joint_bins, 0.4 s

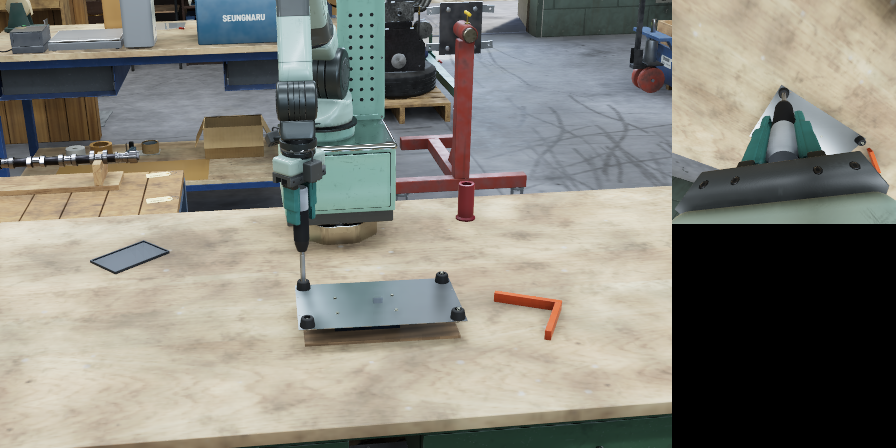R joints 19 29 10 122 -9 31 -45, 392 -107 198, -1 0 -100, -66 75 1, 31. Camera 2013 -197 838, -92 9 -38, 10 99 -2

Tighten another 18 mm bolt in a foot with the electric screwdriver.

120 116 132 119 133 148 136 0
